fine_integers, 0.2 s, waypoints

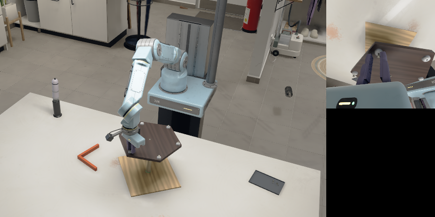R 712 35 221, 0 0 -100, -46 -89 0, 18. Base. Camera 1850 564 1266, -79 -27 -56, -36 93 6
71168,3528,22088,-30473,7503,-3,1823,0,0,0

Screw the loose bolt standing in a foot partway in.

71182,3591,22108,-30475,7501,-10,22,2,34,1
